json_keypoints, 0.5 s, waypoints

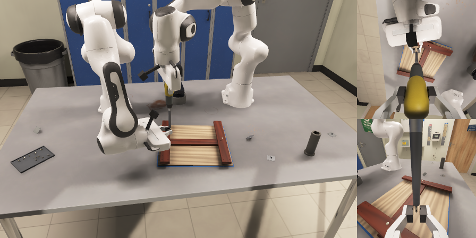R 482 -121 898, -33 94 -7, 94 33 0, 10. L 480 -118 1095, -1 4 -100, -99 -17 0, 34. Camera 1417 -241 1576, -82 14 -55, 16 99 2
{"right": {"points": [520.9, -233.7, 905.8, 467.5, -125.5, 898.0, 495.9, -115.7, 898.0]}, "left": {"points": [480.2, -122.9, 1215.2, 452.9, -122.6, 1095.3, 506.1, -113.3, 1095.4]}}

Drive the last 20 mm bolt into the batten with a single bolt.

{"right": {"points": [531.9, -284.3, 912.5, 478.3, -176.8, 898.9, 506.6, -166.8, 899.1]}, "left": {"points": [456.6, -127.4, 1208.1, 446.1, -124.3, 1088.2, 465.9, -120.8, 1088.2]}}
